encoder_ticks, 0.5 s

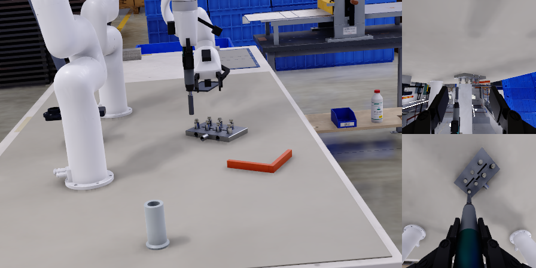R joints -14 -11 61 121 12 65 38, 340 10 234, -2 0 -100, 6 -100 -1, 31. L joints 18 7 -37 144 57 67 30, 403 280 88, -1 -77 -64, 100 -1 0, 70. Camera 347 -1870 588, 1 95 -30, 100 -3 -7
1887,1923,2739,3427,2181,2792,2477,31,2258,2131,1630,3686,2695,2813,2387,70

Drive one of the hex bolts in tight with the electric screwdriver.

1898,1930,2731,3435,2173,2776,2484,0,2258,2131,1630,3686,2695,2813,2387,70
